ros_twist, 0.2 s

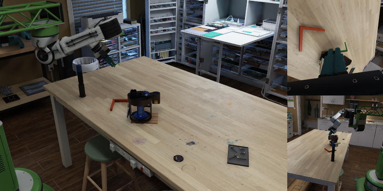R 699 -72 268, 45 -42 -79, 77 -28 58, 4. Base. Camera -394 -1416 896, 64 63 -44, 69 -72 -2

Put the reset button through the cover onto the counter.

twist: {linear: {x: 0.032, y: -0.217, z: -0.008}, angular: {x: -0.22, y: 0.46, z: 0.65}}
gripper: {position: 0.000}
cmd_vel: {linear: {x: 0.000, y: 0.000}, angular: {z: 0.00}}
